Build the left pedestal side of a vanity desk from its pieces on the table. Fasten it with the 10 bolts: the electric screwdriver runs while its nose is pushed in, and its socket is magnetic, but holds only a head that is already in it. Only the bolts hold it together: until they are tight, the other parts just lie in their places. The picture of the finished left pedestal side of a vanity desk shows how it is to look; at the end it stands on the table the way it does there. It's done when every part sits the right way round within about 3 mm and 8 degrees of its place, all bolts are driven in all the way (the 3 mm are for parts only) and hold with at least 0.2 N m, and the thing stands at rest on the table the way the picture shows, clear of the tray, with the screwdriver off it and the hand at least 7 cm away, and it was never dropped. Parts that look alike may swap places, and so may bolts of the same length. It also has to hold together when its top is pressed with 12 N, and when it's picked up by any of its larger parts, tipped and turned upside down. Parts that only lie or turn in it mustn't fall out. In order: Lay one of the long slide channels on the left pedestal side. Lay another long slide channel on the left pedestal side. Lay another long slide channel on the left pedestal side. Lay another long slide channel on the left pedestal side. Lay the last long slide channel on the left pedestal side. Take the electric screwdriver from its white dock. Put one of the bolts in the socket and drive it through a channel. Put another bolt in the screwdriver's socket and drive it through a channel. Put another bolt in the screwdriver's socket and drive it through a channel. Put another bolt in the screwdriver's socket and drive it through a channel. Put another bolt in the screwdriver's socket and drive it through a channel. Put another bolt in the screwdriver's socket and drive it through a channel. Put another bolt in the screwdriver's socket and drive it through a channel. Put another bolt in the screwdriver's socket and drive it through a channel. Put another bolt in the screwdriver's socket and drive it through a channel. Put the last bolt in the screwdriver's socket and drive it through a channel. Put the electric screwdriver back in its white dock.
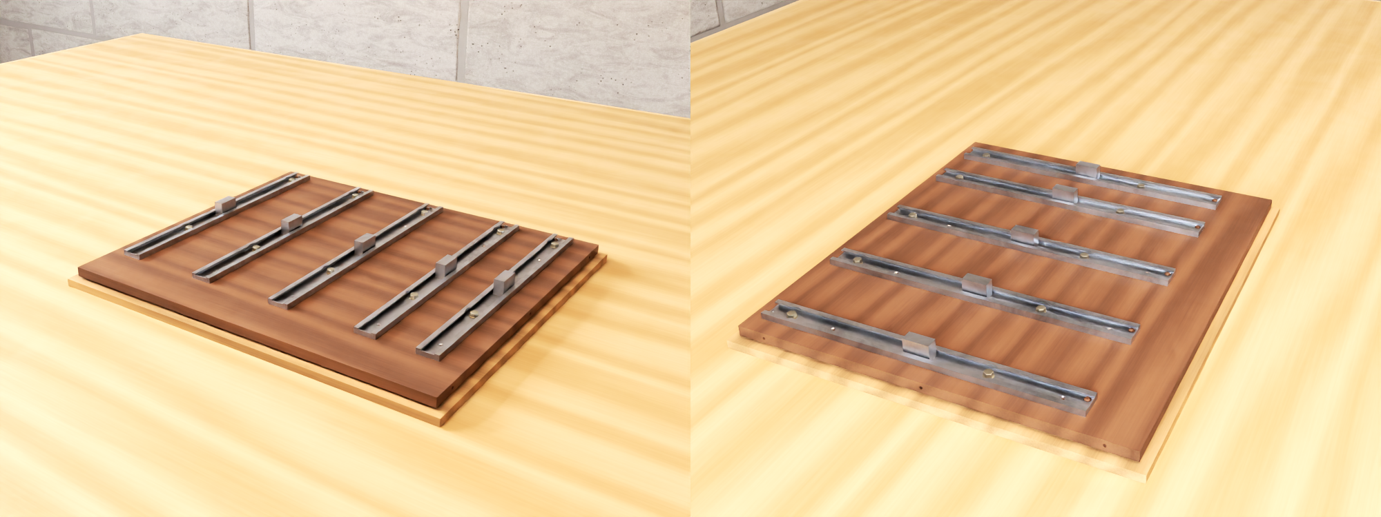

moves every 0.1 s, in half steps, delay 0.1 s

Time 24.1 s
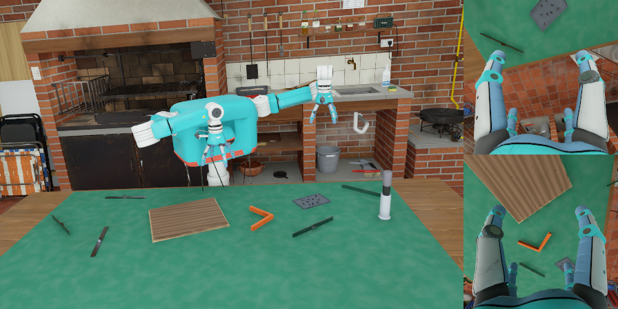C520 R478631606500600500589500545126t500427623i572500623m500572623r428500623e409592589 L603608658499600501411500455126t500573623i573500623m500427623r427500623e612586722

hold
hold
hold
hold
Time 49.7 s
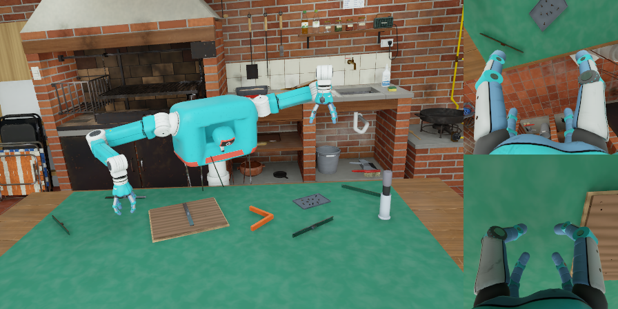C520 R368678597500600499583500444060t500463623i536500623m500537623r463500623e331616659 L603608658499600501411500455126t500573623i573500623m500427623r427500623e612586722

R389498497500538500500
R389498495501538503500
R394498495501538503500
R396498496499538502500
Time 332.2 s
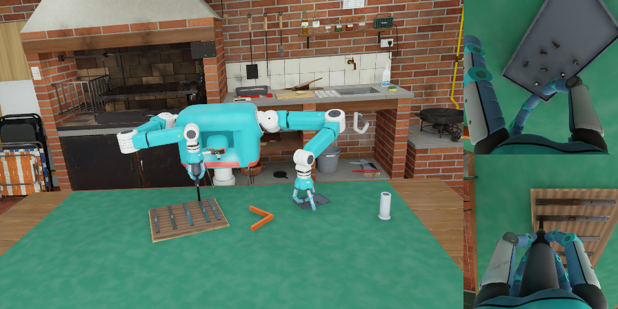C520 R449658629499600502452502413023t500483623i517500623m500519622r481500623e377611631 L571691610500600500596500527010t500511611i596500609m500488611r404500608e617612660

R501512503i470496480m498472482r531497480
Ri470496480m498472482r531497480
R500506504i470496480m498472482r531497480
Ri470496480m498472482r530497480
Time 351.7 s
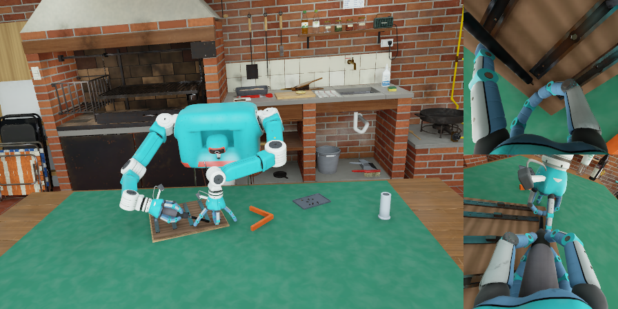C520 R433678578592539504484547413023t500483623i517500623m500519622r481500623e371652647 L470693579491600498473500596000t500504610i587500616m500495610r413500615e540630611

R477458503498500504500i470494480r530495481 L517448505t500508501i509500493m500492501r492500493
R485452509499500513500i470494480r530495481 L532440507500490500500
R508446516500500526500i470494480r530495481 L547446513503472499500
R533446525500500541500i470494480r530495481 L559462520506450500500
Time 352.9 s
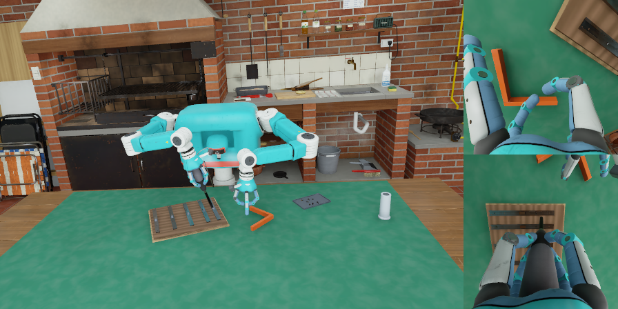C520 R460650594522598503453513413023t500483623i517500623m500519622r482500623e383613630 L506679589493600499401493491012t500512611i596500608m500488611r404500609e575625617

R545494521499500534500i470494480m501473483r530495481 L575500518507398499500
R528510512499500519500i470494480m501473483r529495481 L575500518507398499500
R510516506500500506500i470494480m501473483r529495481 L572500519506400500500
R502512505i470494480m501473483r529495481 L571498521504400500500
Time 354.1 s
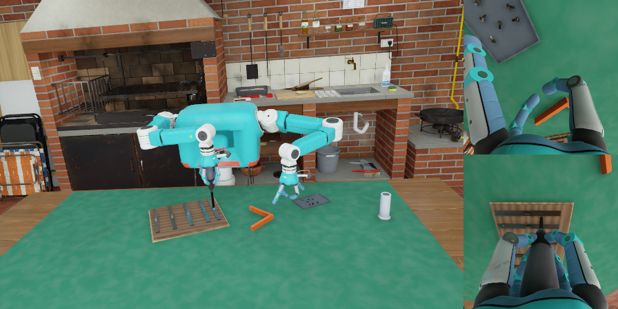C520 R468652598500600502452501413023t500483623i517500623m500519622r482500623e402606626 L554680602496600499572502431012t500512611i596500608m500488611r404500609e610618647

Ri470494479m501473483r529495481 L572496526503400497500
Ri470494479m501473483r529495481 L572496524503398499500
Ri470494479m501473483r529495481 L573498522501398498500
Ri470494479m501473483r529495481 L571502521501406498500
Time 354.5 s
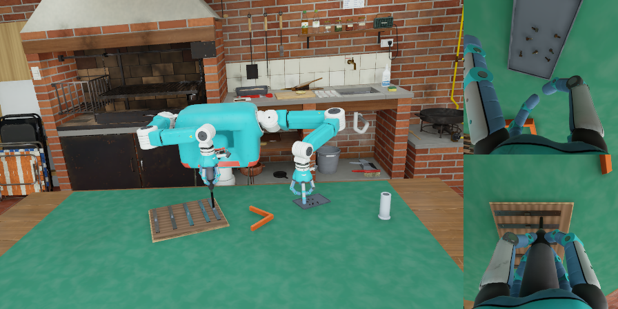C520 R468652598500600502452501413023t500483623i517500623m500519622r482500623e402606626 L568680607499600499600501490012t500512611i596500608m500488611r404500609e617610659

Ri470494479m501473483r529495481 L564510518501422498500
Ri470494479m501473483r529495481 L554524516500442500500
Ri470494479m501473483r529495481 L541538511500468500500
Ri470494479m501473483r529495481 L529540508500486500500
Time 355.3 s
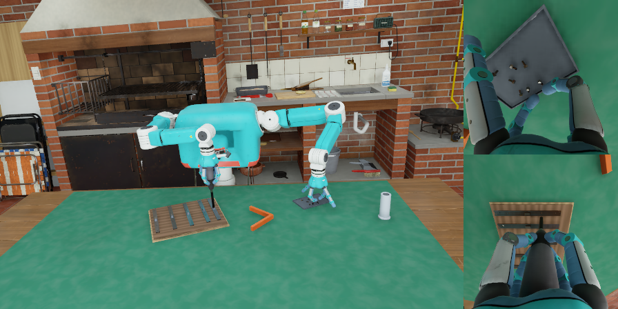C520 R468652598500600502452501413023t500483623i517500623m500519622r482500623e402606626 L587691611500600499585500553012t500512611i596500608m500488611r404500609e619605667

Ri470494479m501473483r529495481
Ri470494479m501473483r529495481
Ri470494479m501473483r529495481
Ri470494479m501473483r529495481
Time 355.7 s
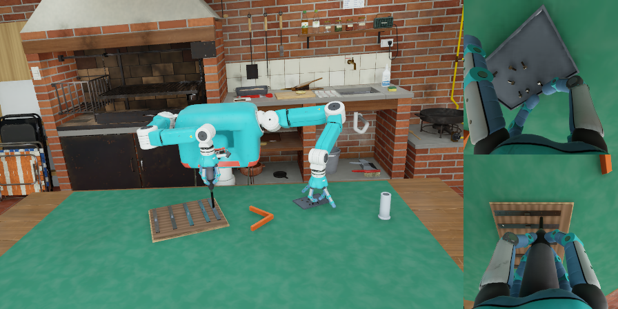C520 R468652598500600502452501413023t500483623i517500623m500519622r482500623e402606626 L587691612500600499585500553012t500512611i596500608m500488611r404500609e619605667

Ri470494479m501473483r529495481
Ri470494479m501473483r529495481
Ri470494479m501473483r529495481
Ri470494479m501473483r529495481
Ri470494479m501473483r529495481
Ri470494479m501473483r529494481
Ri470494479m501473483r529494481
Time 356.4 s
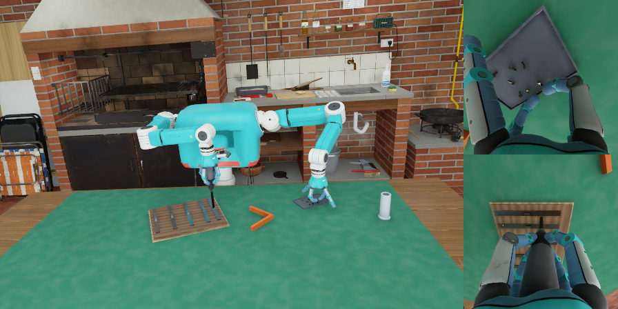C520 R468652598500600502452501413023t500483623i517500623m500519622r482500623e402606626 L587691612500600499585500553012t500512611i596500608m500488611r404500609e619605667

Ri470494479m501473483r529494481
Ri470494479m501473483r529494481
Ri470494479m501473483r529494481
Ri470494479m501473483r529494481
R501496503i469494479m501473483r529494481
R506504502i469494479m501473483r529494481
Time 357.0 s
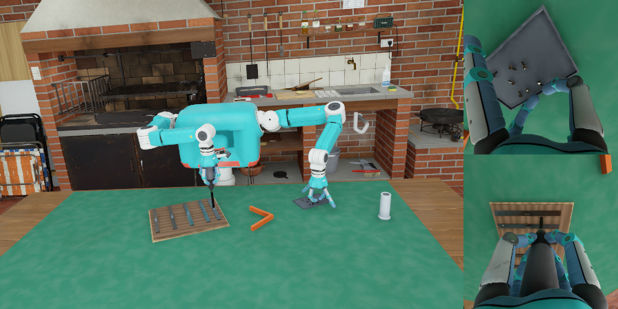C520 R468652598500600502452501413023t500483623i517500623m500519622r482500623e402606626 L587691612500600499585500553012t500512611i596500608m500488611r404500609e619605667

R509514504i469494479m501473483r529494481
R507516503i469494479m501473483r529494481e507504499
R504512502i469494479m501473483r529494481
R502504501i469494479m502473483r529494481
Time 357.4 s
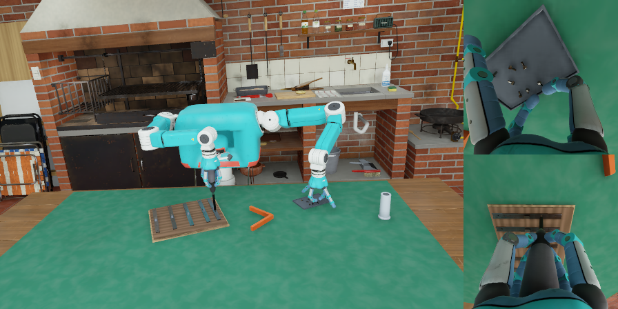C520 R469656598500600502452501412023t500483623i517500623m500519622r482500623e403607626 L587691612500600499585500553012t500512611i596500608m500488611r404500609e619605667

Ri469494479m502473483r529494481
Ri469494479m502473483r529494481
Ri469494479m502473483r529494481
Ri469494479m502473483r529494481
Ri469494479m502473483r529494481
R499496502i469494479m502473483r529494481
R498502504i469494479m502473483r529494481
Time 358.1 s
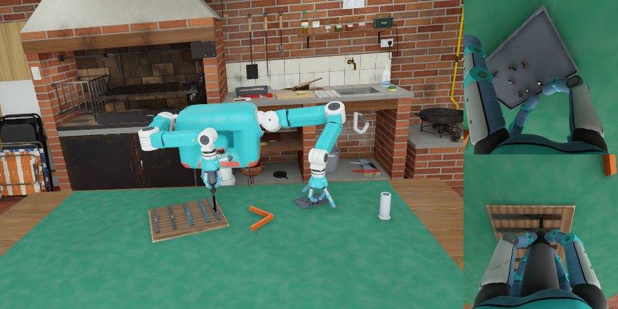C520 R470656598500600502452501413023t500483623i517500623m500519622r482500623e403608626 L587691612500600499585500553012t500512611i596500608m500488611r404500609e619605667

R500508504i469494479m502473483r529494481
R501514503i469494479m502473483r529494481
R499516502i470494480m502473484r529494482
R499510502i470494480m502474484r528494482
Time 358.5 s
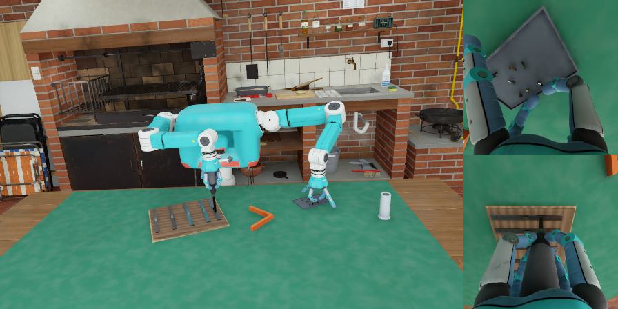C520 R470658599500600501452501413023t500483623i517500623m500519622r482500623e403609626 L587691612500600499585500553012t500512611i596500608m500488611r404500609e619605667

Ri470494480m502474483r528494482 L500496500
Ri470494480m502474484r528494483
R500506504i470494480m502474484r528494483
R498508504i470494480m502474485r528494483
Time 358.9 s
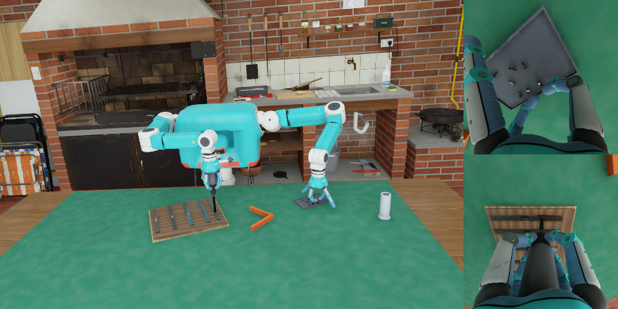C520 R470659599500600501451501413022t500483623i517500623m500519622r482500623e403609626 L587691612500600499585500553012t500512611i596500608m500488611r404500609e619605667

Ri470494480m502474485r528494483
Ri470494480m502474485r528494483
Ri470494480m502474484r528494482
Ri470494480m502474485r528494483
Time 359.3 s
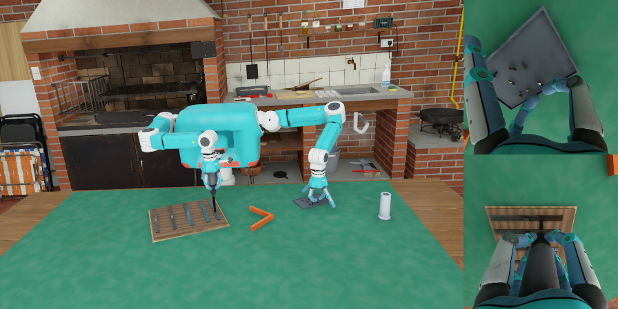C520 R470659599500600501452501413022t500483623i517500623m500519622r482500623e403609626 L587691612500600499585500553012t500512611i596500608m500488611r404500609e619605667

Ri470493480m502474484r528494482
Ri470493480m502474484r528494482
Ri470493480m502474485r528494483
Ri470493480m502474484r528494483e508546501
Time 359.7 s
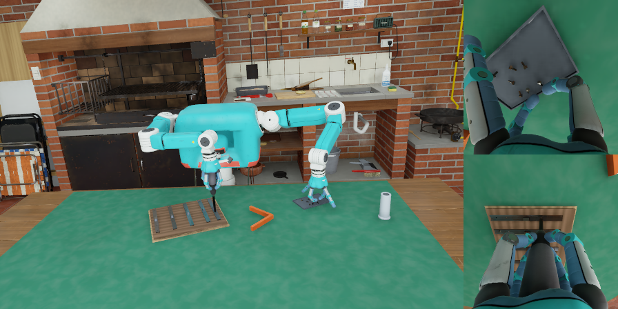C520 R470659599500600501452501413022t500483623i517500623m500519622r482500622e403609626 L587691612500600499585500553012t500512611i596500608m500488611r404500609e619605667

Ri470493480m502474484r528494483
R500508500i470493480m502474485r528494483
R499506497i470493480m502474485r528494483
R498508499i470493480m502474485r528494483
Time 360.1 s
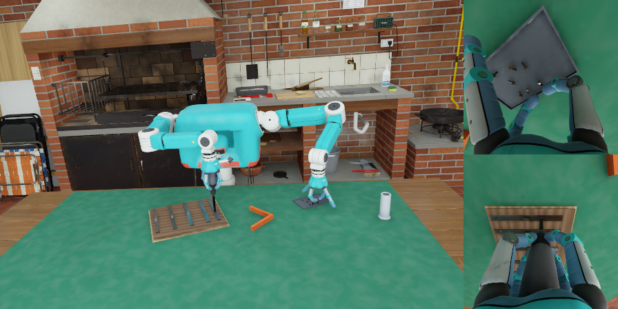C520 R470659599500600501452501413023t500483623i517500623m500519622r482500622e403609626 L587691612500600499585500553012t500512611i596500608m500488611r404500609e619605667

R499508502i470493480m502474485r528494483
R498508504i470493480m502474484r528494483
R497508503i470493480m502474485r528494483
Ri470493480m502474485r528494483
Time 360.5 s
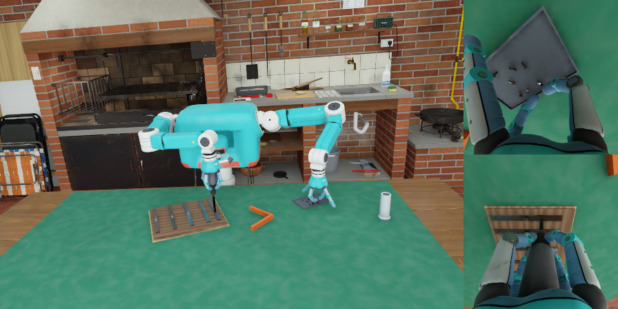C520 R470659599500600501452501412023t500483623i517500623m500519622r482500622e403609626 L587691612500600499585500553012t500512611i596500608m500488611r404500609e619605667

Ri470493480m502474485r528494483
Ri470493480m502474485r528494483
Ri470493480m502474485r528494483
R499508502i470493480m502474485r528494483
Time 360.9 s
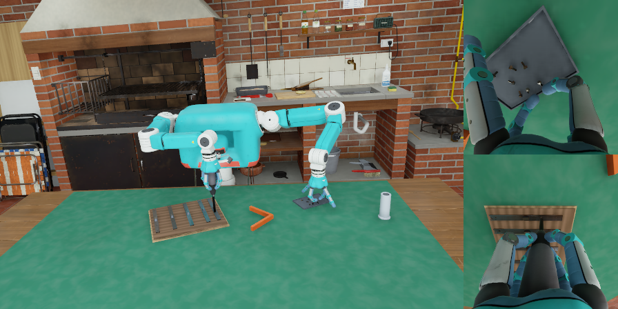C520 R469659599500600501452501412023t500483623i517500623m500519622r482500622e402609626 L587691612500600499585500553012t500512611i596500608m500488611r404500609e619605667

Ri470493480m502474485r528494483
Ri470493480m502474485r528494483
Rt501523486i470493480m502474485r528494483
Ri470493480m502474485r528494483
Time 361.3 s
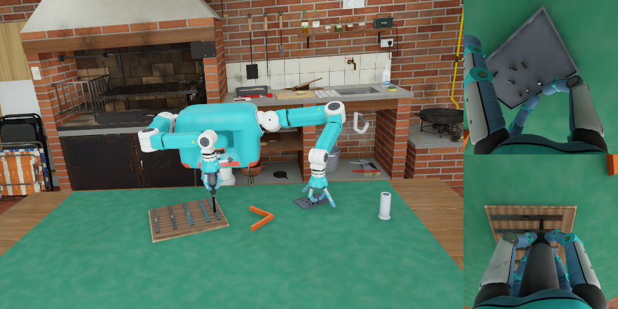C520 R469659599500600501452501412023t500483623i517500623m500519622r482500622e402609626 L587691612500600499585500553012t500512611i596500608m500488611r404500609e619605667

R500508500i470493480m503474485r527494483
Ri470493480m503474485r527494483
Ri470493480m503474485r527494484
R500508504i470493480m503474485r528494484
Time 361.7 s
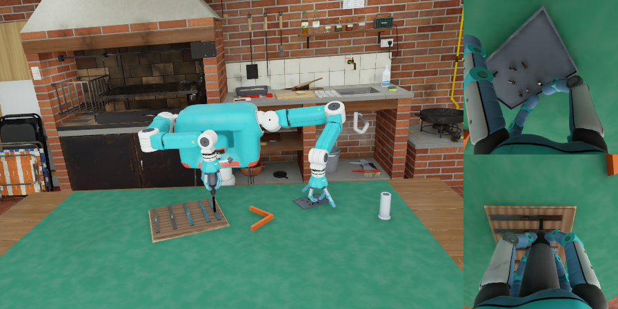C520 R469659599500600501452501412023t500483623i517500623m500519622r482500622e403609626 L587691612500600499585500553012t500512611i596500608m500488611r404500609e619605667

R498508506i470493480m503474485r528494484
Ri470493480m503474485r527494484
R497508501i470493480m503474485r528494483
Ri470493480m503474485r528494483
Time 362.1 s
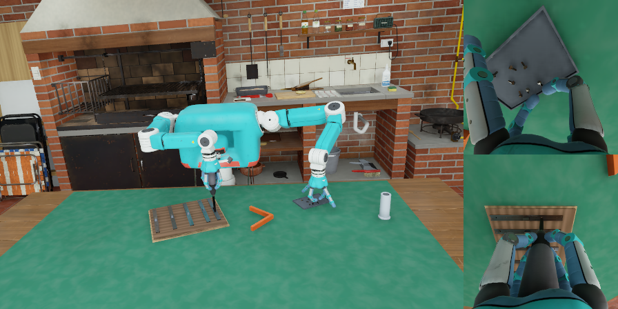C520 R469659599500600501452501412023t500483623i517500623m500519622r482500623e402609626 L587691612500600499585500553012t500512611i596500608m500488611r404500609e619605667

R500508500t501523486i470493480m503474485r528494483
Rt501523486i470493480m503474485r528494483
Rt501523486i470493480m503475485r528494484
Rt501523486i470493480m503475485r528494484
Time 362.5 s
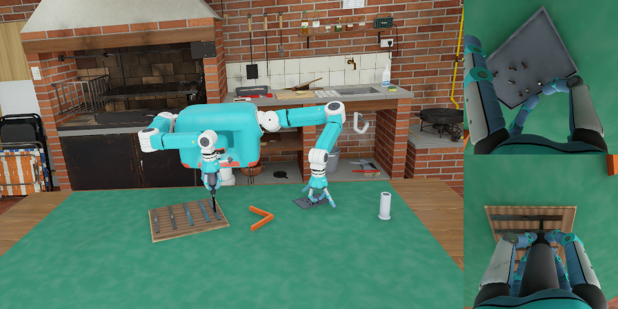C520 R469659599500600501452501412023t500483623i517500623m500519622r482500623e403609626 L587691612500600499585500553012t500512611i596500608m500488611r404500609e619605667

Rt501523486i470493480m503474485r528494484e504536500
Rt501523486i470493480m503474485r528494484
Rt501523486i470493480m503474485r528494483
Rt501523486i470493480m503474485r528494483
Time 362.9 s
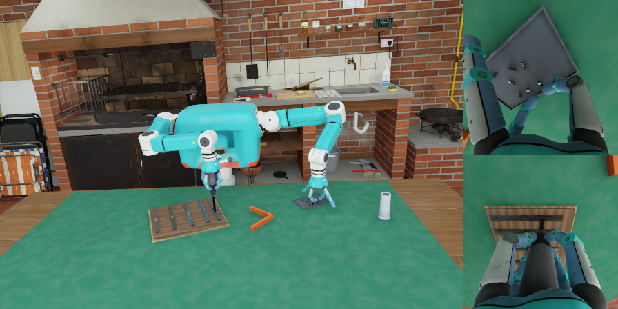C520 R469659599500600501452501412023t500483623i517500623m500519622r481500623e403613626 L587691612500600499585500553012t500512611i596500608m500488611r404500609e619605667

Rt501523486i470493480m503474485r528494484
Rt501523486i470493480m503475485r528494484
Rt501523486i470493480m503475485r528494484
Rt501523486i470493480m503475486r528494484
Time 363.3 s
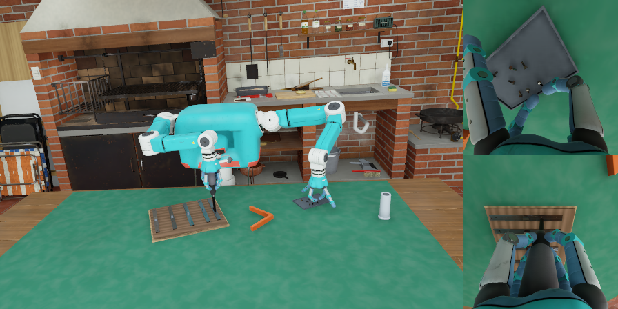C520 R469659599500600501452501412023t500483623i517500623m500519622r481500623e403613626 L587691612500600499585500553012t500512611i596500608m500488611r404500609e619605667

Rt501523486i470493480m503475486r528494484
Rt501523486i470493480m503475486r528494484 L501500503
Rt501523486i470493480m503475486r528494484 L502504505
Rt501523486i470493480m503475486r528494484 L504506506
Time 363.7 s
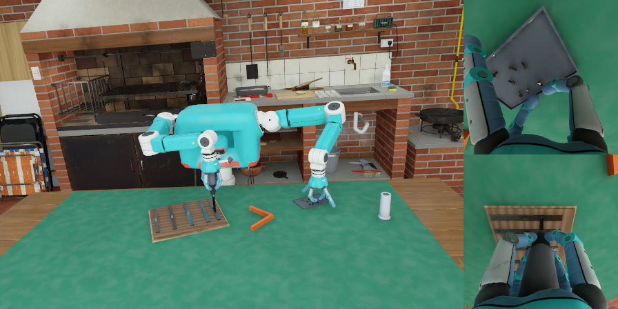C520 R469659599500600501452501412023t500483623i517500623m500519622r481500623e403613626 L587691612500600499585500553012t500512611i596500608m500488611r404500609e619605667

Rt501523486i470493480m503475486r527494484 L503506503
Rt501523486i470493480m503475486r527494484 L502506501
Rt501523486i470493480m503475486r527494484 L502506501
Rt501523486i470493480m503475486r527494484 L502506501
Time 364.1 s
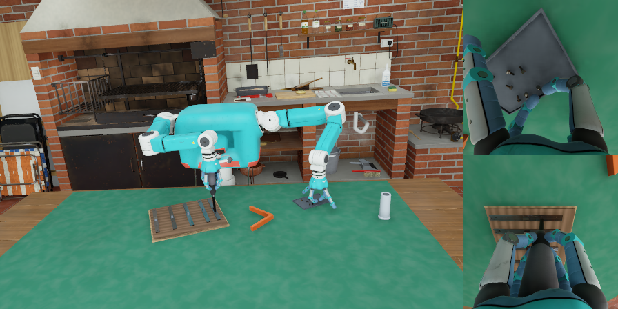C520 R469659599500600501452501412023t500483623i517500623m500519622r481500623e403613626 L587693612500600499585500553012t500512611i596500608m500488611r404500609e619605668

Rt501523486i470493480m503475486r527494484 L502506501
Rt501523486i470493480m503475486r527494484 L500506500
Rt501523486i470493480m503475486r527494484 L500504500
Rt501523486i470493480m503475486r527494484
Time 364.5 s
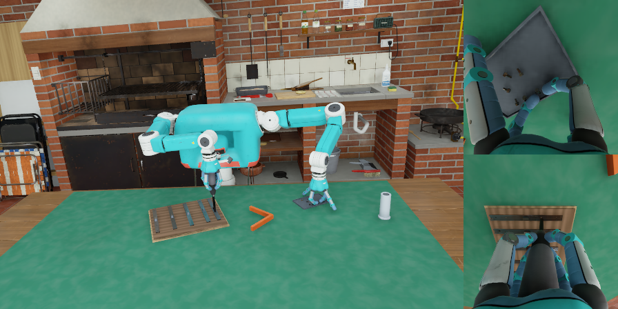C520 R469659599500600501452501412023t500483623i517500623m500519622r481500623e403613626 L588695612500600499585500553012t500512611i596500608m500488611r404500609e619607667

Rt501523486i469493480m503475486r527494484 L500498500
Rt501523486i469493480m503475486r527494484
Rt501523486i469493480m503475486r527494484
Rt501523486i469493480m503475486r527494484
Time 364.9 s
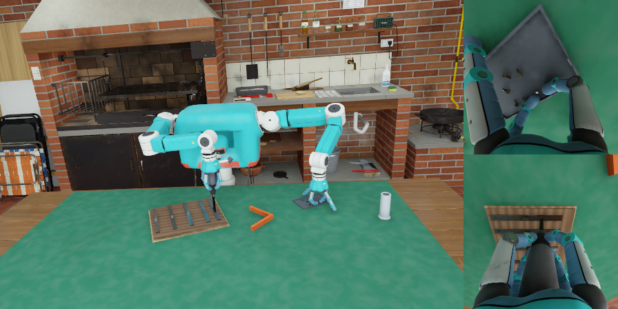C520 R469659599500600501452501412023t500483623i517500623m500519622r481500623e403613626 L588696612500600499585500553011t500512611i596500608m500488611r404500609e619607667

Rt501523486i469493480m503475486r527494484
Rt501523486i469493479m503475486r527494484
Rt501523486i469493479m503475486r527494484 L500500500
Rt501523486i469493479m503475486r527494484 L499500502t500496500m500504500
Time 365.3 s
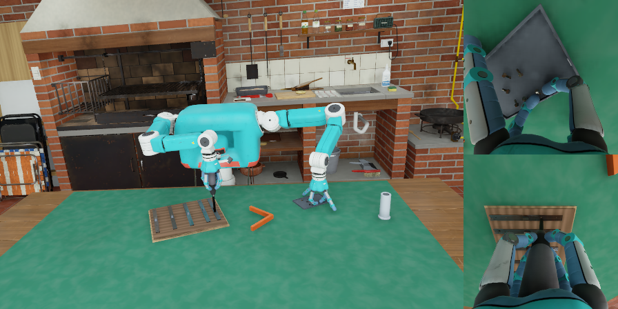C520 R469659599500600501452501412023t500483623i517500623m500519622r481500623e403613626 L588696612500600499585500553011t500512611i596500608m500488611r404500609e619607667

Rt501523486i469493479m503475486r527494484
Rt501523486i469493479m503475486r527494484 Lt500496501m500504501
Rt501523486i469493479m503475486r527494484 L502500501t500496501m500504501
Rt501523486i469493479m503475486r527494484 Lt500496501m500504501
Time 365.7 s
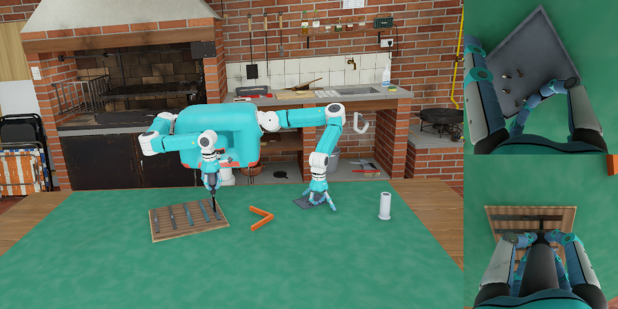C520 R469659599500600501452501412023t500483623i517500623m500519622r481500623e403613626 L587696612500600499585500553004t500508611i596500608m500491611r404500609e619607667

Rt501523486i469493479m503475486r527494484 Lt500495500m500505500
Rt501523486i469493479m503475486r527494484 Lt500500499i499500501m500502499
Rt501523486i469493479m504475486r527494484 Lt500500498i497500503m500502497r502500502
Rt501523486i469493479m504475486r527494484 Li495500504m500502497r503500503
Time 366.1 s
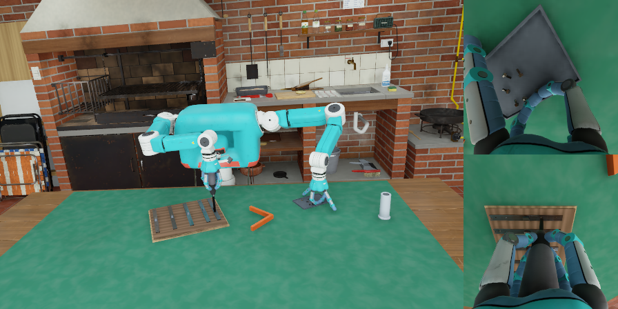C520 R469659599500600501452501412023t500483623i517500623m500519622r481500623e403613626 L588695612500600499585500553000t500505611i596500608m500494611r404500609e619607667

Rt501523486i469493479m504475486r527494484 Lt500499499i496500503r504500503
Rt501523486i469493479m504475486r527494484 Li497500502m500501499r503500503
Rt501523486i469493479m504475486r527494484 Li496500503r502500502e501510503
Rt501523486i469493479m504475486r527494484 Li495500503r504500503
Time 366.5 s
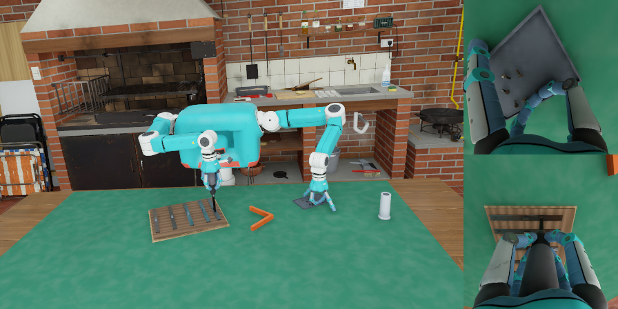C520 R469659599500600501452501412023t500483623i517500623m500519622r481500623e403613626 L588696612500600499585500553000t500506610i591500612m500494610r408500612e619607667

Rt501523486i469493479m504475486r527494484 Lr502500502
Rt501523486i469493479m504475486r527494484 Lr501500501
Rt501523486i469493479m504475486r527494484
R499504502t501523486i469493479m504475486r527494484 Li498500502
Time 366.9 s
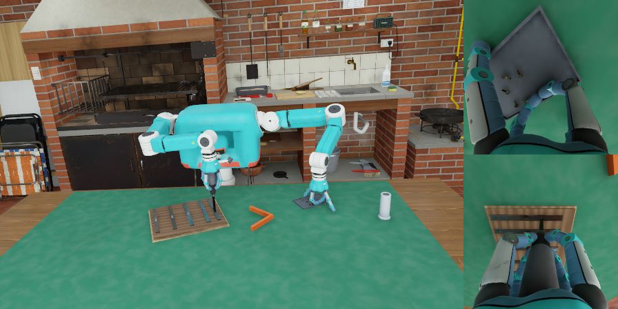C520 R469659599500600501452501412023t500483623i517500623m500519622r481500623e403613626 L588696613500600499585500553000t500506610i589500614m500494610r410500614e620608668

R501498503t501523486i469493479m504475486r527494484
R501490503t501523486i469493479m504475486r527494484
R501484503501500503500t501523486i469493479m504475486r527494484 Li497500502
R497478501t501523486i469493479m504475486r527494484
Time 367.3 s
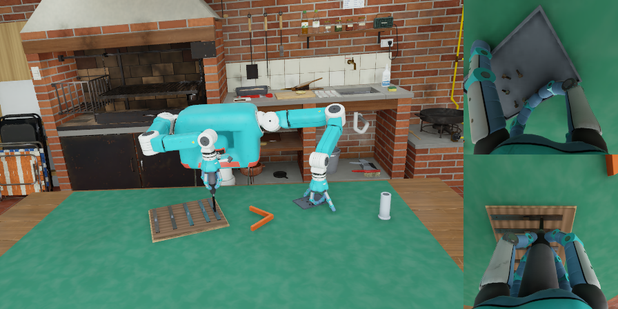C520 R469658599500600501452501412023t500483623i517500623m500519622r481500623e403613626 L588696613500600499585500553000t500505610i590500614m500494610r409500613e620608668

R496472498t501523486i469493479m504474485r527494484
R493474497501500503500t501523486i469493479m504475485r527494484
R494478498t501523486i469493479m504475485r527494484
Rt501523486i469493479m504475485r527494484
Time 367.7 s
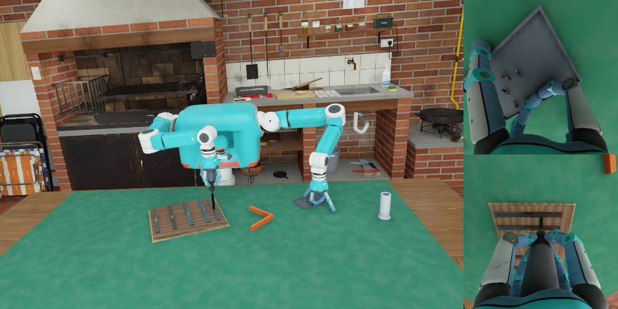C520 R468654599498600502452501413023t500483623i517500623m500519622r481500623e403610626 L588696613500600500585500553000t500505610i589500614m500494610r409500613e620608668

R500492500t501523486i469493479m504474485r527494484
Rt501523486i469493479m504474485r527494484
Rt501523486i469493479m504474485r527494484
Rt501523486i469493479m504474485r527494484
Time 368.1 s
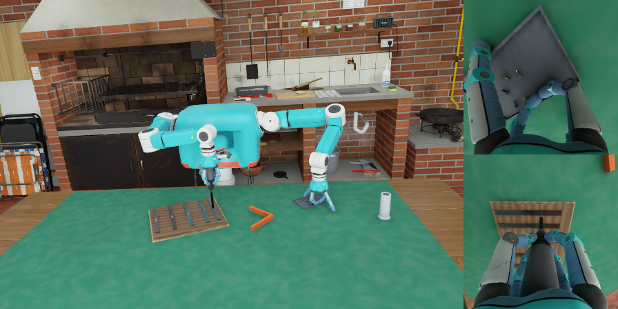C520 R468652598498600502452501413023t500483623i517500623m500519622r481500623e404609626 L588696613500600500585500553000t500505610i589500614m500494610r409500613e620608668

Rt501523486i469493479m504474485r527494484
Rt501523486i469493479m504474485r527494484
Rt501523486i469493479m504474485r527494484
Rt501523486i469493479m504474485r527494484
Rt501523486i469493479m504474485r527494484
Rt501523486i469493479m504474485r527494484
Rt501523486i469493479m504474485r527494484
Rt501523486i469493479m504474485r527494484
Rt501523486i469493479m504474485r527494484
Rt501523486i469493479m504474485r527494484
Rt501523486i469493479m504474485r527494484
Rt501523486i469493479m504474485r527494484 Lm500502500
Rt501523486i469493479m504474485r527494484
Rt501523486i469493479m504474485r527494484
Rt501523486i469493478m504474485r527494484
Rt501523486i469493478m504474485r527494484
Rt501523486i469493478m504474485r527494484
Rt501523486i469493479m504474485r527494484
